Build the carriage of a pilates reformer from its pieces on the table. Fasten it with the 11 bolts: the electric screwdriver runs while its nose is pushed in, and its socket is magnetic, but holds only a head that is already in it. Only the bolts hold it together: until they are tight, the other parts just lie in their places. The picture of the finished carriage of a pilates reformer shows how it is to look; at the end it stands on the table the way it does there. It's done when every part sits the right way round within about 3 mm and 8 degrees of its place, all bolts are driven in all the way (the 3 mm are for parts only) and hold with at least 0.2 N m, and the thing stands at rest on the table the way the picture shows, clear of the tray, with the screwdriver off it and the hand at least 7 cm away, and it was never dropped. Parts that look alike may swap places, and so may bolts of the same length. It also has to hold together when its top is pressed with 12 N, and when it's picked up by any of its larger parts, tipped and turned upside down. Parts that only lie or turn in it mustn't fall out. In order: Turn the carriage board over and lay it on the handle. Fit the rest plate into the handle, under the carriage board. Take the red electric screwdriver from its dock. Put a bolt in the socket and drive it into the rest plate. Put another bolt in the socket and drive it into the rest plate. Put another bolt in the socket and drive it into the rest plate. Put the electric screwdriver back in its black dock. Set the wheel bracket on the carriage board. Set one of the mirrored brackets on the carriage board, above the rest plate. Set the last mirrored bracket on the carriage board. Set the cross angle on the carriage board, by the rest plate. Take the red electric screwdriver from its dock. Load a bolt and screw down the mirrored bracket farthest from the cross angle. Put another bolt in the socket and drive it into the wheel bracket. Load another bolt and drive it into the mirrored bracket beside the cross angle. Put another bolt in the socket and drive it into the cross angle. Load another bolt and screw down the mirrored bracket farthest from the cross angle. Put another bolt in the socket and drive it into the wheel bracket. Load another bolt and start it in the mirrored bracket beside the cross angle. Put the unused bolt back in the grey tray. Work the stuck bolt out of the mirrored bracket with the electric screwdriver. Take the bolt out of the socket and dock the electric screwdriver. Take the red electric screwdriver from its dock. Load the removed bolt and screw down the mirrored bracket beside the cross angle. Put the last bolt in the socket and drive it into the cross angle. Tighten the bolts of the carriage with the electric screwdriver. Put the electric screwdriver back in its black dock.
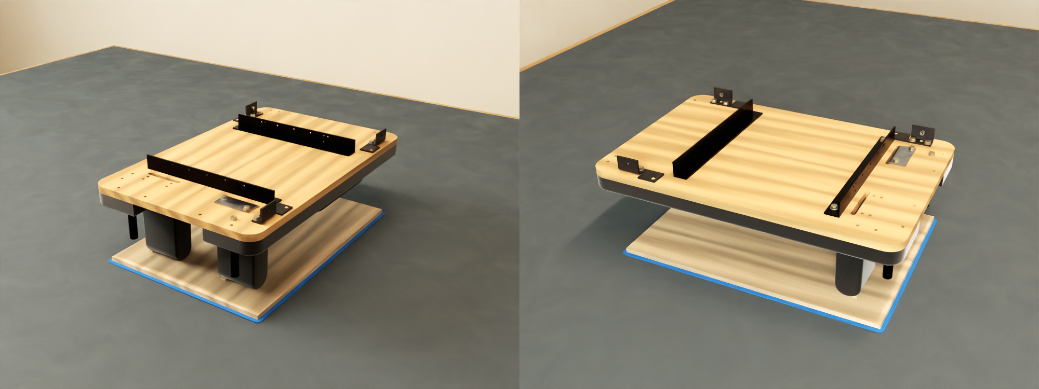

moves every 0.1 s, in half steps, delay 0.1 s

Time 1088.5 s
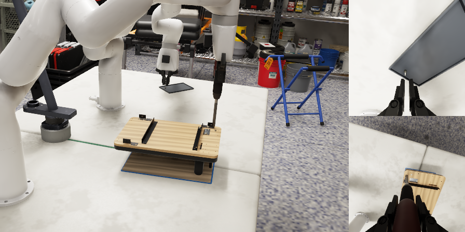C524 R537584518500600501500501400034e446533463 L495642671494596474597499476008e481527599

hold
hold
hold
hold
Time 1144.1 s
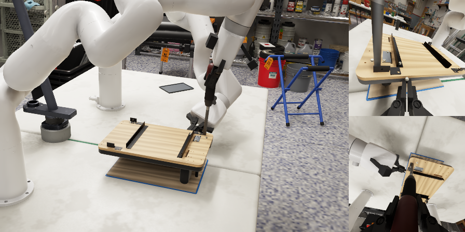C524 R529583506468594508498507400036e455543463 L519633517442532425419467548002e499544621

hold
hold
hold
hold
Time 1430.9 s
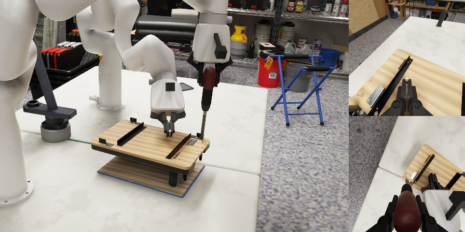C524 R527582498500599485402497482034e432521460 L501618487511559420401500486002e436517583

hold
hold
hold
hold
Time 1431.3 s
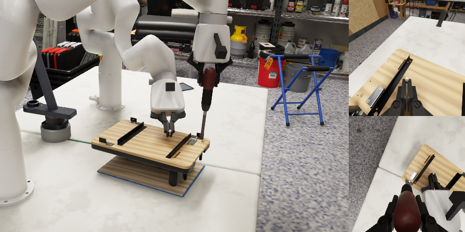C524 R527582498500599485402497482034e432521460 L501618487511559420401500486002e436517583

hold
hold
hold
hold
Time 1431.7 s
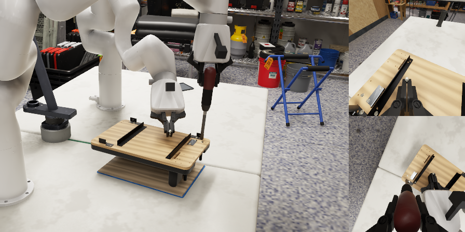C524 R527582498499599485402497482034e432521460 L501618487511559420401500486002e436517583

hold
hold
hold
hold
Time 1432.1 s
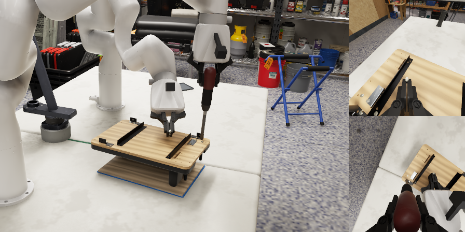C524 R527582498500599486402497482034e432521460 L501618487511559420401500486002e436517583

hold
hold
hold
hold
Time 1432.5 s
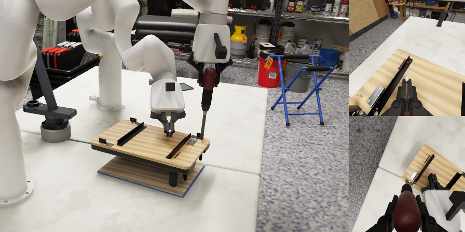C524 R527582498500599486402497482034e432521460 L501618487511559420401500486002e436517583

hold
hold
hold
hold
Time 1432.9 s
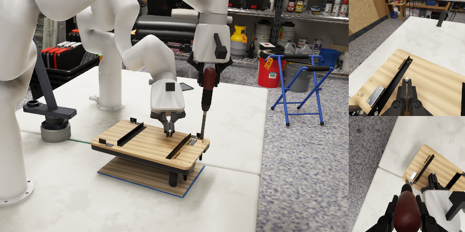C524 R527582498500599486402497482034e432521460 L501618487511559420401500486002e436517583

hold
hold
hold
hold
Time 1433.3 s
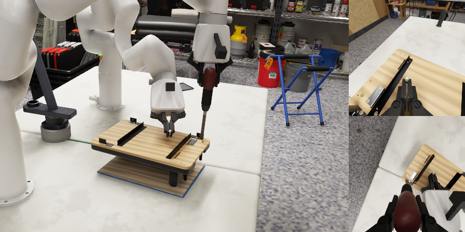C524 R527582498500599486402497482033e432521460 L501618487511559420401500486002e436517583

hold
hold
hold
hold
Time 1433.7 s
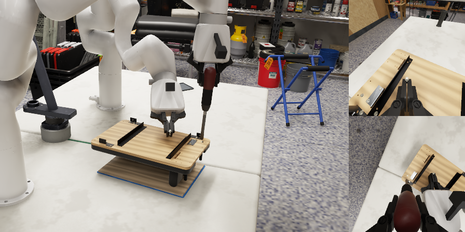C524 R527582498500599486402497482034e432521460 L501618487511559420401500486002e436517583

hold
hold
hold
R500506500
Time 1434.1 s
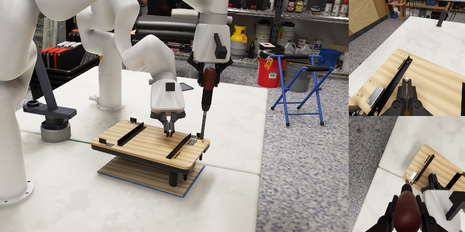C524 R527582498500599485402497482033e432521460 L501618487511559420401500486002e436517583

R500504500
hold
hold
R498504499
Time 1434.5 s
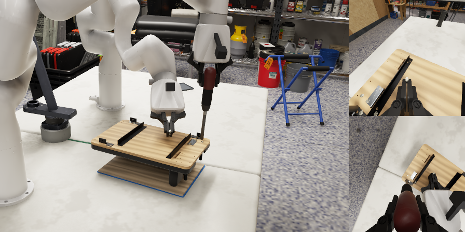C524 R527582498500599486402497482034e432521460 L501618487511559420401500486002e436517583

hold
hold
hold
hold
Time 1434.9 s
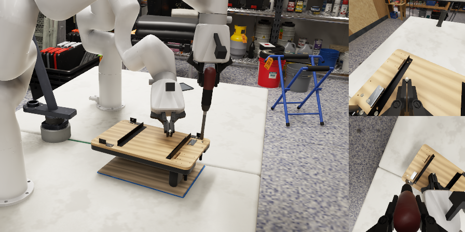C524 R527582498500599485402497482034e432521460 L501618487511559420401500486002e436517583

hold
hold
hold
hold
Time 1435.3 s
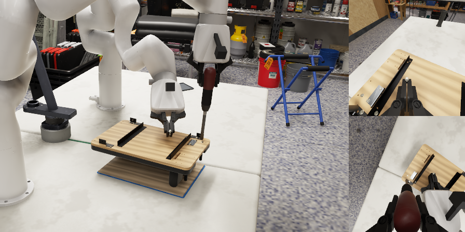C524 R527582498500599486402497482033e432521460 L501618487511559420401500486002e436517583

hold
hold
hold
hold
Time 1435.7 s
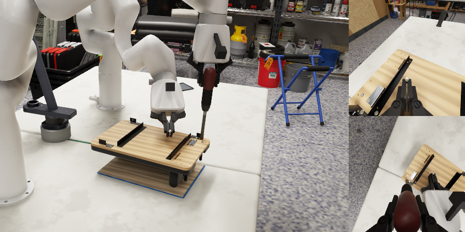C524 R527582498500599485402497482034e432521460 L501618487511559420401500486002e436517583

hold
hold
hold
hold
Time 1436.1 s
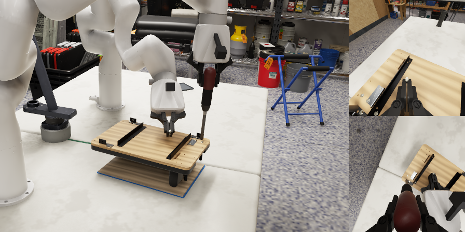C524 R527582498500599485402497482034e432521460 L501618487511559420401500486002e436517583

hold
hold
hold
hold
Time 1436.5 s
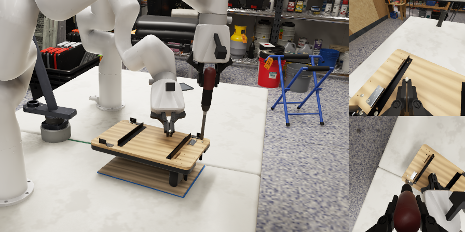C524 R527582498500599485402497482034e432521460 L501618487511559420401500486002e436517583

hold
hold
hold
hold
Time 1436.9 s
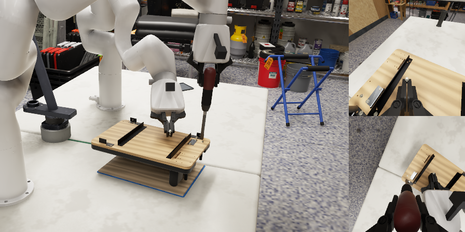C524 R527582498500599486402497482034e432521460 L501618487511559420401500486002e436517583

hold
hold
R500504500
hold
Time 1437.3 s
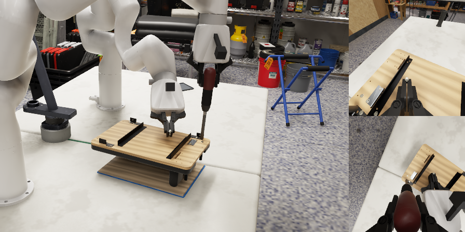C524 R527582498500599485402497482034e432521460 L501618487511559420401500486002e436517583

hold
hold
hold
hold
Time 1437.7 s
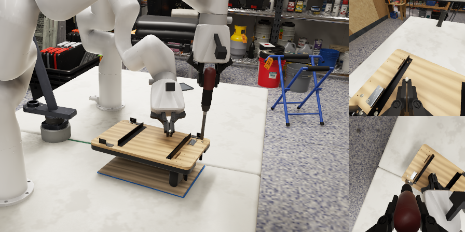C524 R527582498500599485402497482034e432521460 L501618487511559420401500486002e436517583

hold
hold
hold
hold
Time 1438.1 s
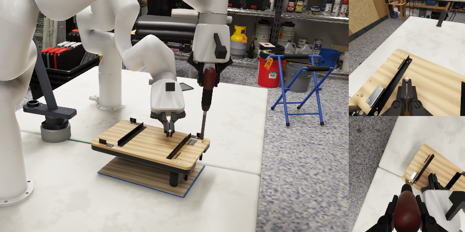C524 R527582498500599485402497482034e432521460 L501618487511559420401500486002e436517583

hold
hold
hold
R500506500
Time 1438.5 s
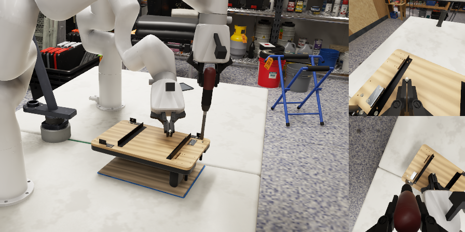C524 R527582498500599485402497482034e432521460 L501618487511559420401500486002e436517583

R500502500
hold
L500496500
L500486500
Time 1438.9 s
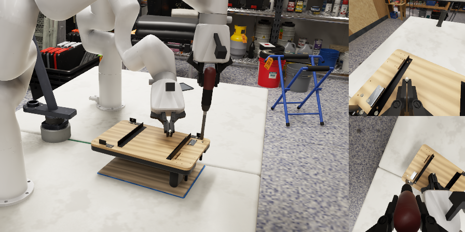C524 R527582498500599485402497482034e432521460 L501618487511559420401500486002e436517583

L501476503
L501466507
L501464519504498500500
L501468535508498502500
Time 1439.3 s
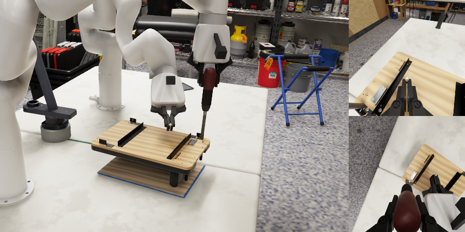C524 R527582498500599485402497482034e432521460 L501611489511560421401500486002e440514592

L504480558512496502500
L508494583515494502500
L506508598519496504500
L506518607519494504500
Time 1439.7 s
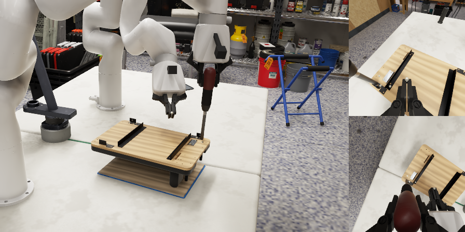C524 R527582498500599485402497482034e432521460 L502609505512568428401500483002e451512612

L506518607519494504500
L502518605519494504500
L507522617519494504500
L500522613519496504500
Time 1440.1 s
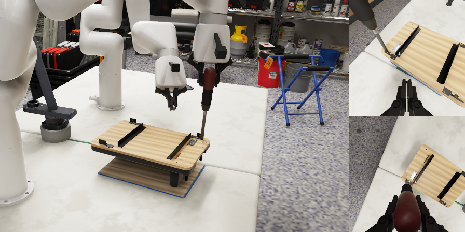C524 R527582498500599485402497482034e432521460 L503613528514577438402500478002e443514630

L503522612520494505500
L504520610522494506500
L507518610522492506500
L506516607519492506500
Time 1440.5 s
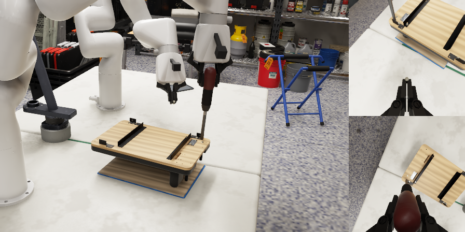C524 R527582498500599485402497482034e432521460 L504617554514587452404501473002e424517636

L503518608519494506500
L504516606519494506500
L504516610521494507500
L505514609521494507500
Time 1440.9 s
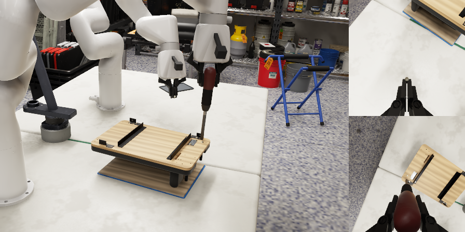C524 R527582498500599485402497482034e432521460 L504620574513592463405501469002e409521634

L504516610520494509500
L507516610518494508500
R499504502 L507516610518494508500
L505518609521494507500
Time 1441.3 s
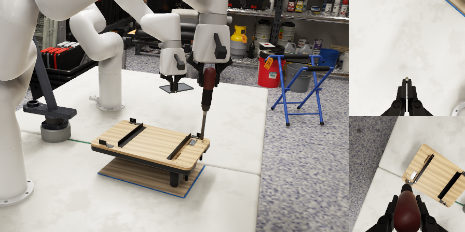C524 R527582498500599485402497482034e432521460 L505623597509597476406500465002e404521628

L505518613521492507500
L507518610520492509500
L508516611520494509500
L507518610520494509500
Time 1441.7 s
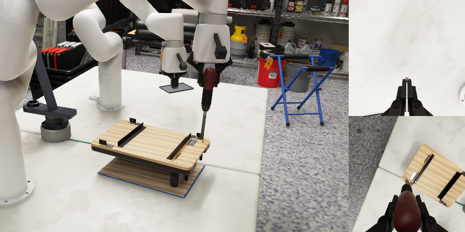C524 R527582498500599485402497482034e432521460 L505627620504599490408500460002e409517620

L508518608518494508500
L508518608518492508500
L507518610520492509500
L505516609520494509500
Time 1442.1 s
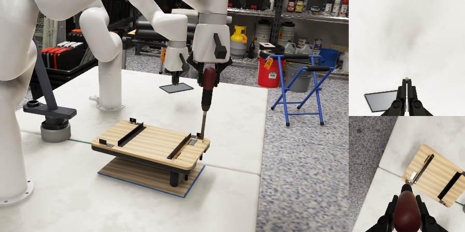C524 R527582498500599485402497482033e432521460 L506631646497600505411499455002e422513617

L505514609520494509500
R500504500 L505514609518494508500
R500504500 L503518608518494508500
L504518599517494507500
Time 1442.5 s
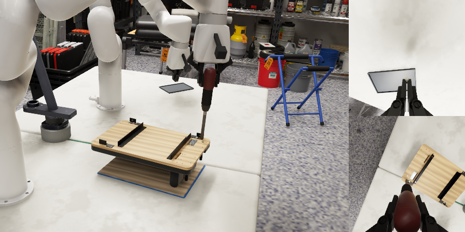C524 R527582498500599485402497482034e432521460 L507634667490598517412500452002e437512618

L503522584514494508500
L503530564512496507500
L500540541
L501542523504500500500
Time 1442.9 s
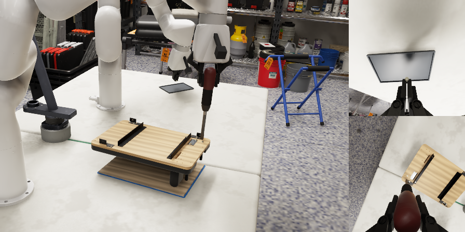C524 R527582498500599485402497482034e432521460 L507640679486596522414499449002e451513620

L501536510503500499500
L502530501
L502520501
L500512500
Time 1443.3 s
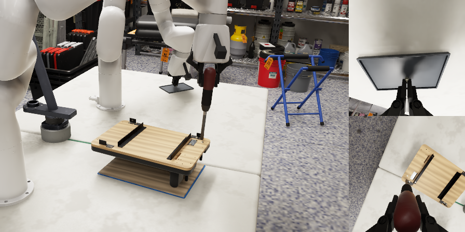C524 R527582498500599485402497482034e432521460 L507646680486596523414500449002e458515621

L500506500
hold
L500502500500500500503
hold
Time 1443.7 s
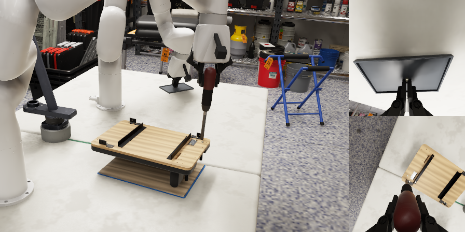C524 R527582498500599486402497482034e432521460 L507647680486596523414500449002e459515621

L500498500
L500494500
L500490500
L501486498
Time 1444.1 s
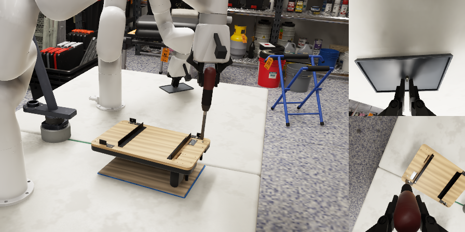C524 R527582498500599485402497482034e432521460 L507646680486596524414500449008e458515621

L503482499
L502482501
L500486500
L498488499
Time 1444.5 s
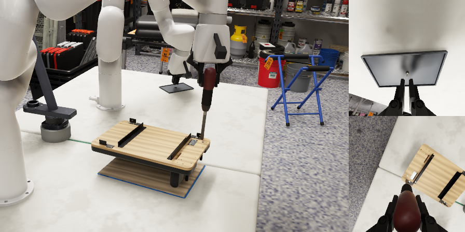C524 R527582498500599485402497482034e432521460 L507643680486596524414500449008e455514620

L498492499
hold
L500500500
hold
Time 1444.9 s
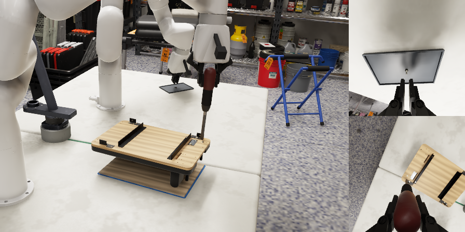C524 R527582498500599485402497482034e432521460 L507641680486596523414500449008e453513620

hold
hold
hold
hold
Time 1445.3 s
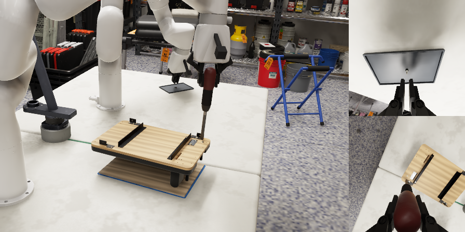C524 R527582498500599485402497482034e432521460 L507641680486596524414500449008e453513620

hold
hold
hold
hold
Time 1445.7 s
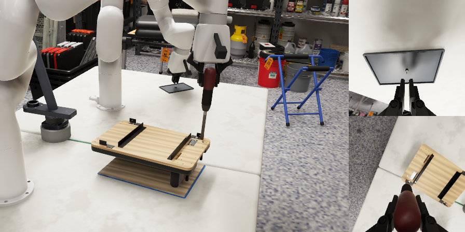C524 R527582498500599485402497482034e432521460 L507641680486596524414500449008e453513620

hold
hold
hold
hold
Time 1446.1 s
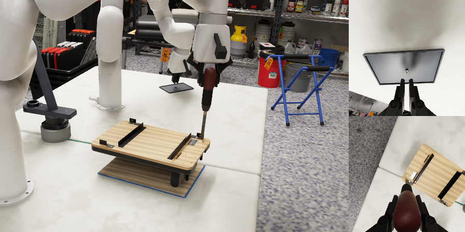C524 R527582498500599486402497482034e432521460 L507641680486596524414500449008e453513620

hold
hold
hold
hold
